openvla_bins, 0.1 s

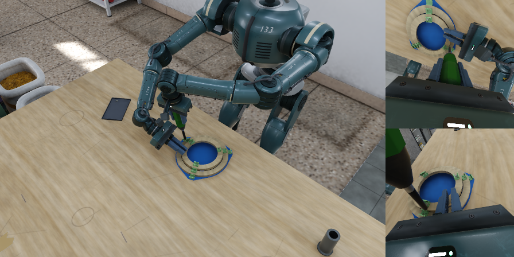R -39 84 1247, 79 62 2, -48 64 -60, 8. L -50 -36 1161, 12 53 84, -87 -34 35, 33. Base. Camera 1759, -3 -70 -72

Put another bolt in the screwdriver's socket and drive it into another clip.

128 128 128 128 128 128 21 129 128 130 128 128 128 0 128 128 128
